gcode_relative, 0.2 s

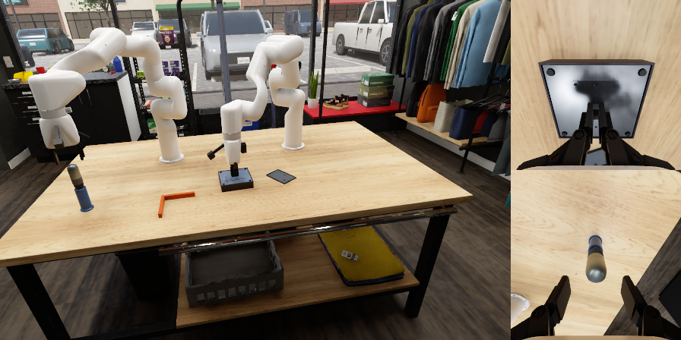R 466 -621 223, 0 -1 -100, 29 -96 1, 70. L 396 -31 62, 0 -1 -100, -100 -5 0, 7. Camera 1522 -112 629, -88 14 -45, 17 98 -4

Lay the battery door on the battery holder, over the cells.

T2 G91 G1 X0.0 Y0.0 Z0.0 A0.0 B0.0 C0.0 S0.1
